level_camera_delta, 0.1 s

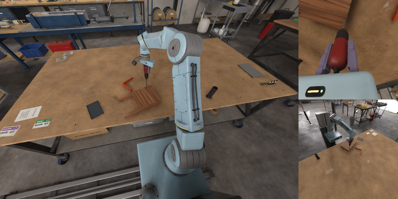R -34 452 625, -5 100 -7, -83 0 56, 30. Base. Camera 676, 0 79 61, 100 0 0

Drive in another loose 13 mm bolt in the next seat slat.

R500504500500500500470
